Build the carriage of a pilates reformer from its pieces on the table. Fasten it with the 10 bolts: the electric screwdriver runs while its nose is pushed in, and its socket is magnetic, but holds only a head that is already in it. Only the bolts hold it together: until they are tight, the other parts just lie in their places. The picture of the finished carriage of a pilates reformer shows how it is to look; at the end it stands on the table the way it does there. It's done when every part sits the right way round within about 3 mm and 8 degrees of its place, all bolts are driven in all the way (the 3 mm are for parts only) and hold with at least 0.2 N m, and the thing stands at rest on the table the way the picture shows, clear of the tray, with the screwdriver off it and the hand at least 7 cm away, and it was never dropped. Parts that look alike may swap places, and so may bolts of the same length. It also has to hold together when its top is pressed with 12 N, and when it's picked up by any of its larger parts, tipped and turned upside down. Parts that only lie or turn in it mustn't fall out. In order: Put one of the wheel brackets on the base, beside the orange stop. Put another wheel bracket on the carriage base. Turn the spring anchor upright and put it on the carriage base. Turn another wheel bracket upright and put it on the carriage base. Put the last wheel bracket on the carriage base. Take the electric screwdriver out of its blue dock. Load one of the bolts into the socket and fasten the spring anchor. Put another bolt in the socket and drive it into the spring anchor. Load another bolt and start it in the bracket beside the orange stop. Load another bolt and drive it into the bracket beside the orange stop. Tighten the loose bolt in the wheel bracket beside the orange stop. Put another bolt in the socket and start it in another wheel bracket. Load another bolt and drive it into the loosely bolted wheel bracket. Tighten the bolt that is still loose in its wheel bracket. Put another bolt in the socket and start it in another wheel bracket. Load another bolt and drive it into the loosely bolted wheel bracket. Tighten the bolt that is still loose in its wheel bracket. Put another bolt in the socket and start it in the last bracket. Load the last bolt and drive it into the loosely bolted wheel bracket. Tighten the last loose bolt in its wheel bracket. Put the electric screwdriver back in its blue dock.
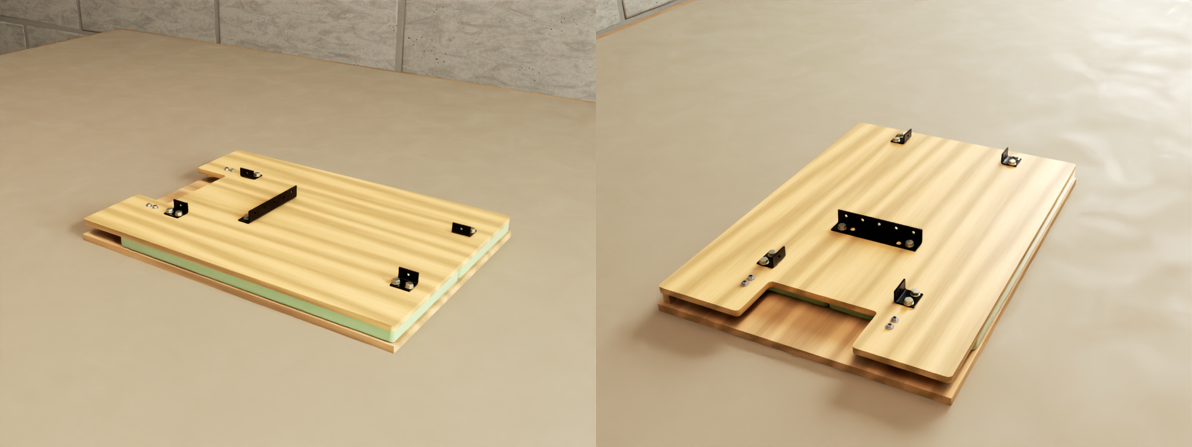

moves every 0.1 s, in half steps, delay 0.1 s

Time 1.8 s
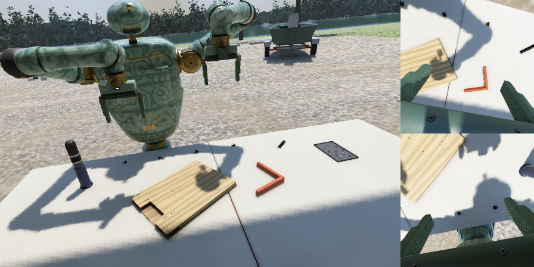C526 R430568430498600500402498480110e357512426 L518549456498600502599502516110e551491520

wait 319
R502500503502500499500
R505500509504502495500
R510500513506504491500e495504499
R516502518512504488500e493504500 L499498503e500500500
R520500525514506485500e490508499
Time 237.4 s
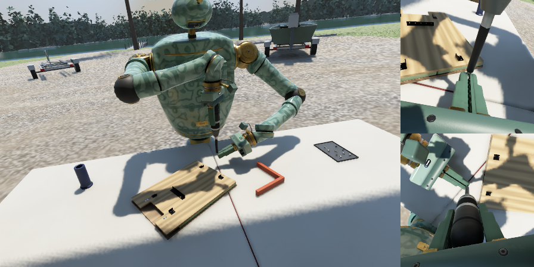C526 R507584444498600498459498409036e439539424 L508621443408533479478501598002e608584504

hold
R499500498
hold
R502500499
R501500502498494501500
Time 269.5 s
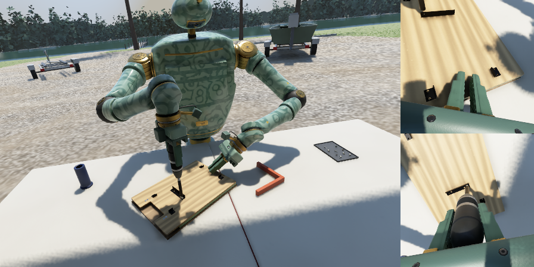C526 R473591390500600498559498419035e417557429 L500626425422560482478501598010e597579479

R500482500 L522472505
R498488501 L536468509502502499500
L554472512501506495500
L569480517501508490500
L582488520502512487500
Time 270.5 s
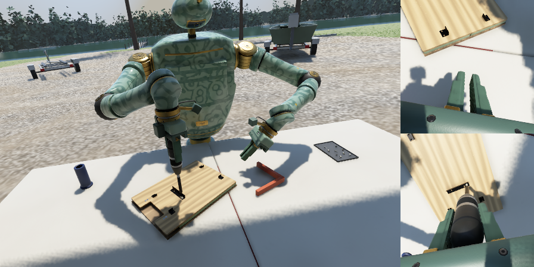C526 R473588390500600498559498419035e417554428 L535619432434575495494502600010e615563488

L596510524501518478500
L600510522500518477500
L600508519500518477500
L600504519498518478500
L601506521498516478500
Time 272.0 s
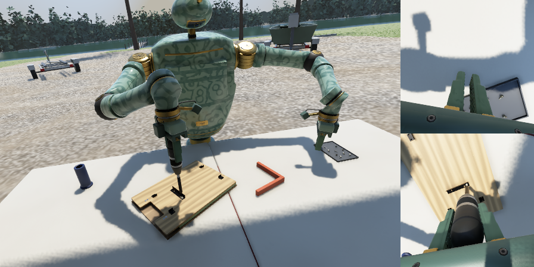C526 R473588390500600498559498419035e417554428 L615623446489599503542502591010e627545512

L592500517491514482500
L579500515492512484500
L563498511492510486500
L542498507495508491500
L522498505497504495500
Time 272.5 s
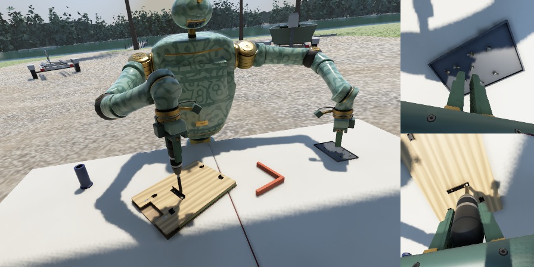C526 R473588390500600498559498419035e417554428 L637624450503600496552502585010e628542519

L508498502
hold
hold
hold
L498500501
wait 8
L500502500
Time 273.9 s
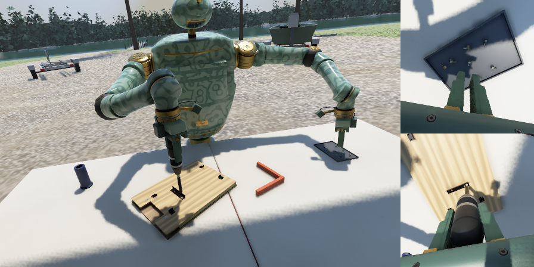C526 R473588390500600498559498419035e417554428 L639624450505600495553502585010e628541520

L498508501
L498516501
L498522501
L499524503
L501524502
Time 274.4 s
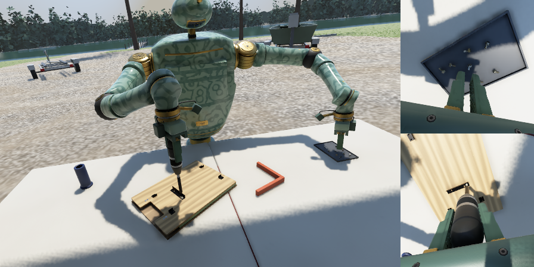C526 R473588390500600498559498419035e417554428 L638628450505600495553501585010e628543519

L500520500
L500514500
L501508502
L499504503
hold
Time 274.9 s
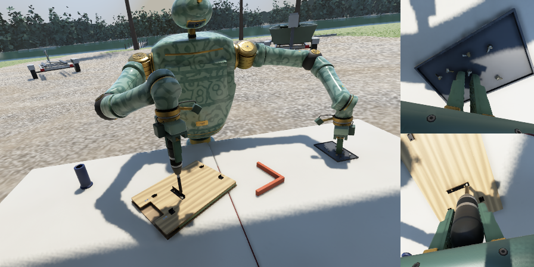C526 R473588390500600498559498419035e417554428 L639632450505600495553502585010e628545517

hold
hold
hold
hold
L500500500
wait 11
L501500502500500500497
L501500502500500500508
L500500500500500500503
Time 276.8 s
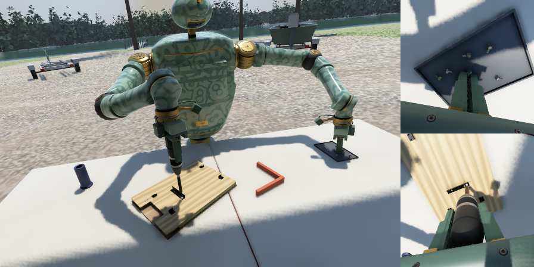C526 R473588390500600498559498419035e417554428 L639632450505600495553501585004e628545517

hold
L498500501500500500497
hold
hold
L501500502499500498508
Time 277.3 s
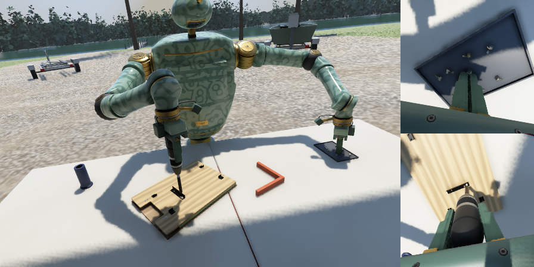C526 R473588390500600498559498419035e417554428 L638632450505600496553501585002e628545517

hold
L501500502500500500500
hold
hold
hold
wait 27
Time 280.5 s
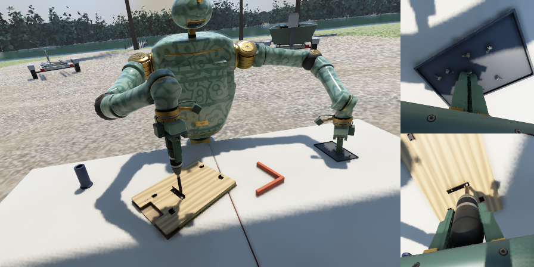C526 R473588390500600498559498419035e417554428 L639632450505600495553501585003e628545517

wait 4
L500498500500500500490
L500494500
L498486501
L494476501501498502500
L485472502502496503500
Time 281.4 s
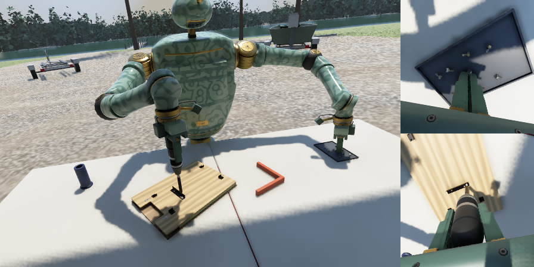C526 R473588390500600498559498419035e417554428 L639631450505600495553501585002e628544518

L467474499505494509500
L445480498507492515500
L423490500510488520500
L405498501512484523500
L396500498514484527500
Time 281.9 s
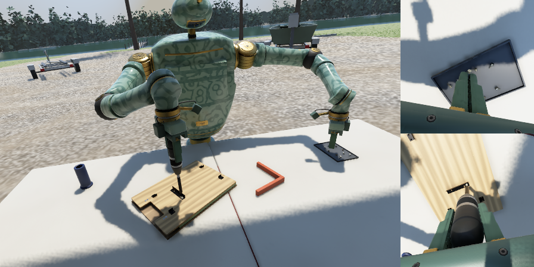C526 R473588390500600498559498419035e417554428 L627625450495600500547502588002e628544517

R499496503 L395502496512484528500e497512472
R504496511500502500500 L397500497510482529500
R512494523500504500500 L397496499510482529500
R522488540500504500500 L397494499509484530500
R530484557502506499500 L396496498509484530500
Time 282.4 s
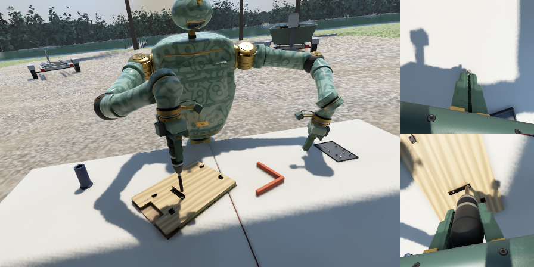C526 R474587392500600498558498419035e416553428 L599625449470595509532501595002e627547511

R538482571501510497500 L396498495507482531500
R545482583500510500500 L394498494507482531500
R547482586500510500500e522478494 L393494492504482530500
R548482583502512499500 L397494492503482528500
R546482584502512499500 L399496491501482529500
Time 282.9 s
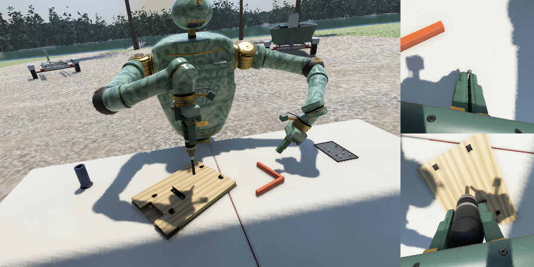C526 R485584411500600497551497414035e418548426 L570625448444582508516501599002e625552506

R546482584502510499500 L399498491503482531500
R546482584502510499500 L400496493501482529500
R548482583500510500500e552474494 L398494494500482531500
R546486573500510500500 L400492493497482530500
R542492559 L402492492497482530500
